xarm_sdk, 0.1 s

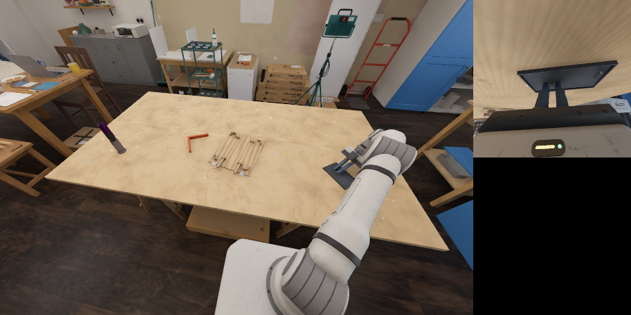R 595 -266 19, -34 55 -77, -85 -53 0, 12. Base. Head 10 48. Camera 1 164 675, 66 12 -74, 18 -98 0
arm.set_servo_cartesian([594.6, -266.0, 18.6, -179.9, 39.9, -58.0])
arm.set_gripper_position(93)
base.move(0.0, 0.0, 0.0)
head.move(10.5, 47.9)

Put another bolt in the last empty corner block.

arm.set_servo_cartesian([594.7, -266.0, 17.3, -179.9, 39.9, -58.0])
arm.set_gripper_position(0)
base.move(0.1, 0.0, 0.0)
